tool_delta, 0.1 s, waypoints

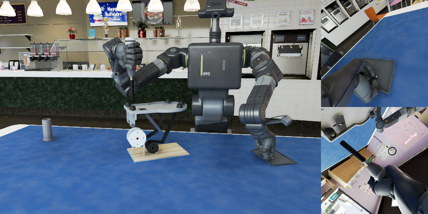R -115 12 842, -15 8 -98, 98 12 -14, 0, tips 36 63 103, 20 35 71, 5 34 71, -9 30 66, -21 28 66. L 403 380 890, 12 99 -8, -61 1 -79, 3, tips 17 -34 106, 18 -60 108, 7 -44 74, -10 -40 66, -21 -39 59. Base. Camera 381, 0 20 98, 100 1 0

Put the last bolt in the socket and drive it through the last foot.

R500500500500501501500t499502499i501510484m499509486r499514489l499512481 L499500501500500500501t500500500i500499500m500500500r500500500l499500500 B500500500
